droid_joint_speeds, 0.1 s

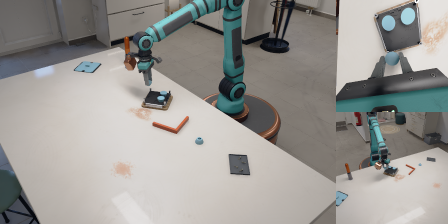R joints -13 4 106 4 74 44, 647 149 858, -8 5 -100, 54 84 0, 37. Base. Camera 948 1628 1691, -22 -79 -57, -96 27 0

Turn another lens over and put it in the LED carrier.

[-0.03, 0.04, 0.06, 0.21, 0.07, -0.19, 0.71, 0.000, 0.000, 0.00]
